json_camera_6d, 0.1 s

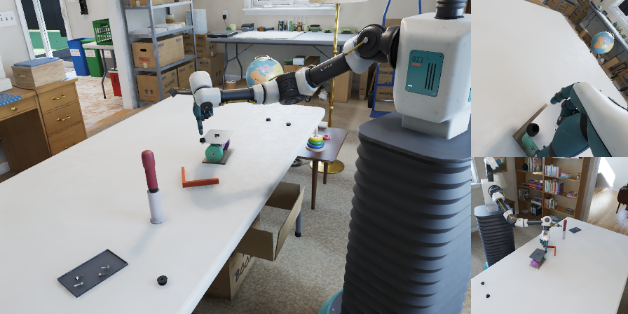R -136 -118 1492, 5 90 43, -11 -42 90, 61, tips 15 -5 124, 15 98 125, 6 44 74, -10 40 66, -21 39 59. Base. Camera 682, -4 -90 -43
{"arm": {"position": [-0.136, -0.118, 1.492], "rotation": [-0.993, 0.089, -0.077, -0.108, -0.422, 0.900], "gripper": 0.061, "thumb": [0.015, -0.005, 0.124], "index": [0.015, 0.098, 0.125], "middle": [0.006, 0.044, 0.074], "ring": [-0.010, 0.040, 0.066], "little": [-0.021, 0.039, 0.059]}, "base": [0.000, 0.000, 0.000]}

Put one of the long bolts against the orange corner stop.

{"arm": {"position": [-0.136, -0.129, 1.488], "rotation": [-0.993, 0.086, -0.079, -0.108, -0.421, 0.901], "gripper": 0.046, "thumb": [0.015, 0.004, 0.123], "index": [0.015, 0.085, 0.118], "middle": [0.007, 0.044, 0.074], "ring": [-0.010, 0.040, 0.065], "little": [-0.021, 0.039, 0.059]}, "base": [0.000, 0.000, 0.000]}
